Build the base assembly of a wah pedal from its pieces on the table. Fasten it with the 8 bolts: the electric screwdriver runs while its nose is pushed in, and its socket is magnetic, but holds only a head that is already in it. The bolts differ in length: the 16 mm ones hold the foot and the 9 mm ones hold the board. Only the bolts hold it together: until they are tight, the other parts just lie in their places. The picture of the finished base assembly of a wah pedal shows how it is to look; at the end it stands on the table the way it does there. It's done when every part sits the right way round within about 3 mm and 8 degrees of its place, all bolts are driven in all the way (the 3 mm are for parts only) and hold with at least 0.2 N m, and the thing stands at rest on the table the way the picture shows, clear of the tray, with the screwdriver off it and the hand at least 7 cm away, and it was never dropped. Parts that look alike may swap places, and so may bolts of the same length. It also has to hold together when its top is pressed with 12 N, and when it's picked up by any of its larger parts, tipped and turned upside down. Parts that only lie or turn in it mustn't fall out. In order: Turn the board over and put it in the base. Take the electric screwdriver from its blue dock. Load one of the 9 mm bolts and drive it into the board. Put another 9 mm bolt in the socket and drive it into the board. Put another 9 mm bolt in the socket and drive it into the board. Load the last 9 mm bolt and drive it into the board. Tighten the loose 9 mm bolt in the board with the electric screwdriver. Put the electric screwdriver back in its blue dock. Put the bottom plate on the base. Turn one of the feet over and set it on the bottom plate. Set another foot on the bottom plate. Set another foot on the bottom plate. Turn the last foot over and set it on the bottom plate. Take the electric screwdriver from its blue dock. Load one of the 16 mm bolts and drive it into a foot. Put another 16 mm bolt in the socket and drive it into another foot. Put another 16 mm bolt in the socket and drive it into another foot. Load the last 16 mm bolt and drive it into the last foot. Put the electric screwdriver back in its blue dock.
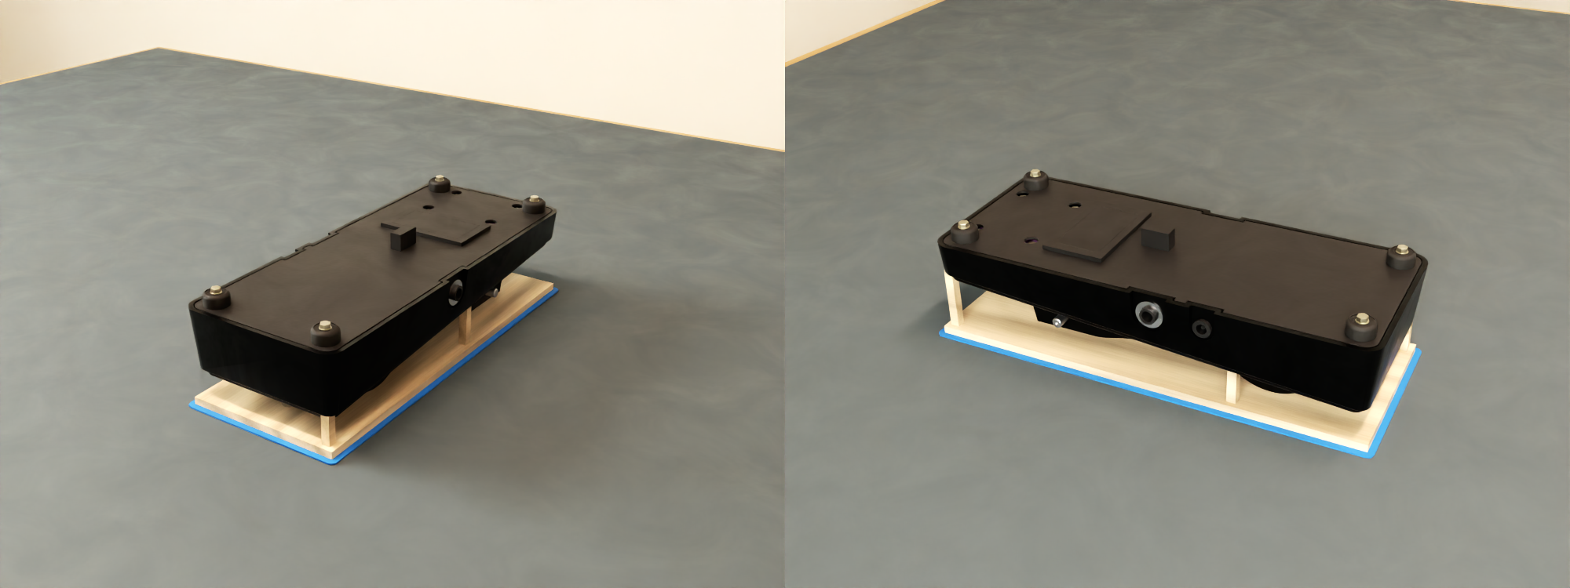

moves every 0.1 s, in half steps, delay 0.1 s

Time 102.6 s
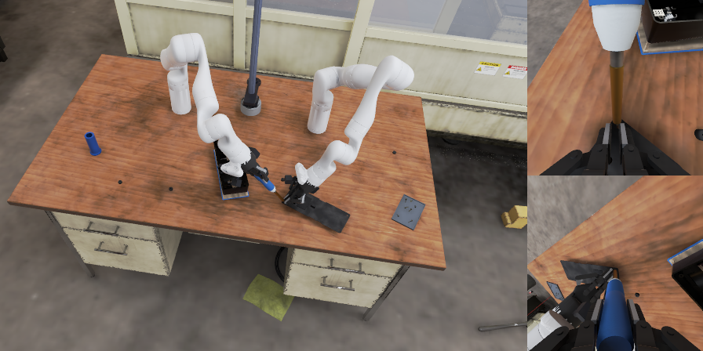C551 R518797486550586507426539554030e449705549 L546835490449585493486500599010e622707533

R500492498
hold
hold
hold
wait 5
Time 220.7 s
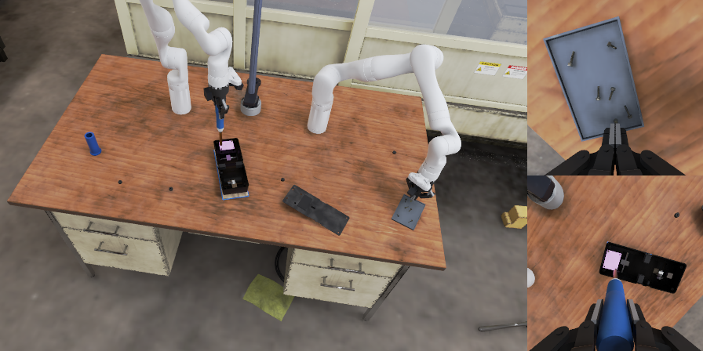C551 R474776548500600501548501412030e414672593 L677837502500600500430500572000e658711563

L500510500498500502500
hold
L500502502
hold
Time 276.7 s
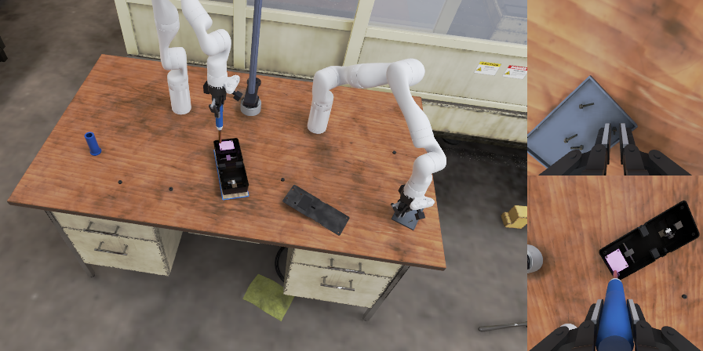C551 R472784557501600501471501404030e422669607 L659837481501600499404500471011e633709537

hold
hold
hold
hold
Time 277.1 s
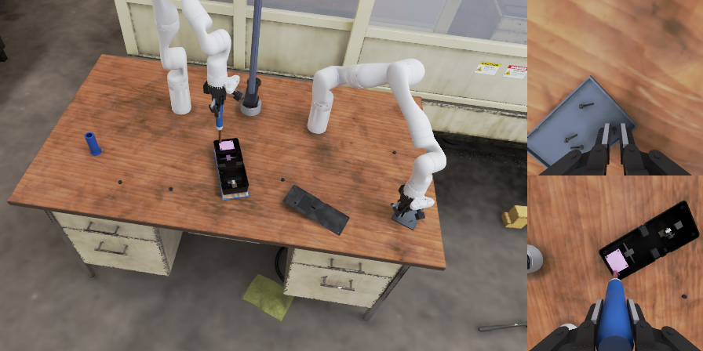C551 R472784557501600501471501404030e422669607 L659837481501600499404500471011e633709537

hold
hold
hold
hold
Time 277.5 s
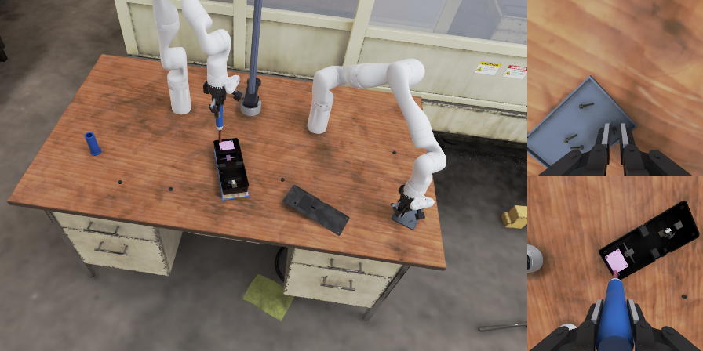C551 R472784557501600501471501404030e422669607 L659837481501600499404500471011e633709537

hold
hold
hold
hold
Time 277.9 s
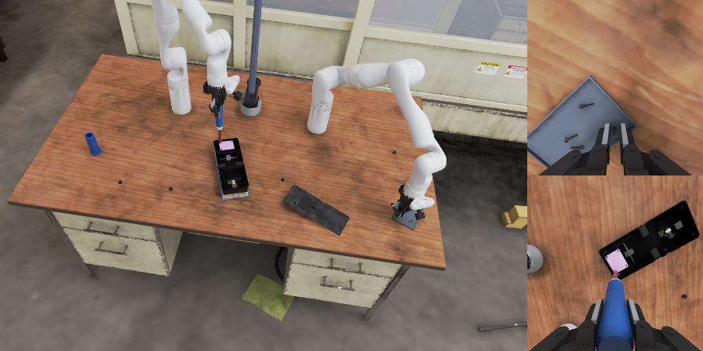C551 R472784557501600501471501404030e422669607 L659837481501600499404500471011e633709537

hold
hold
hold
hold
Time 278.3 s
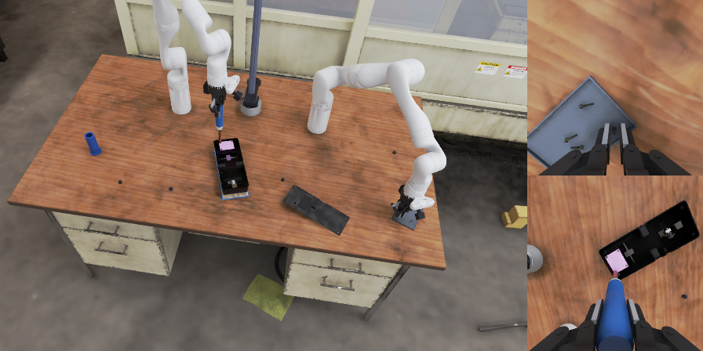C551 R472784557501600501471501404030e422669607 L659837481501600499404500471011e633709537

hold
hold
hold
hold
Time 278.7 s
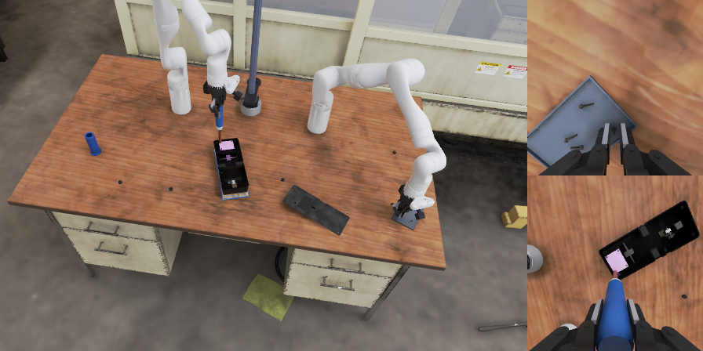C551 R472784557501600501471501404030e422669607 L659837481501600499404500471011e633709537

hold
hold
hold
hold
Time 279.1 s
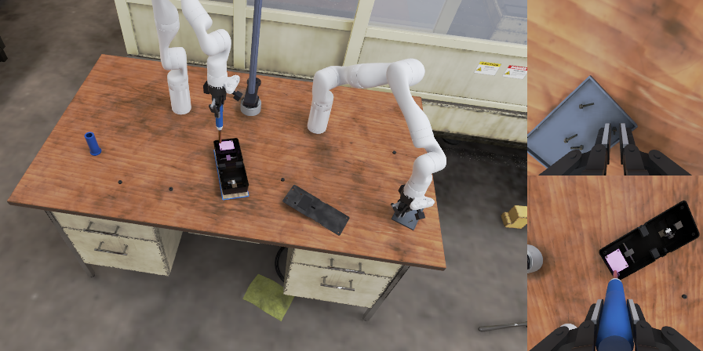C551 R472784557501600501471501404030e422669607 L659837481501600499404500471011e633709537

hold
hold
hold
hold
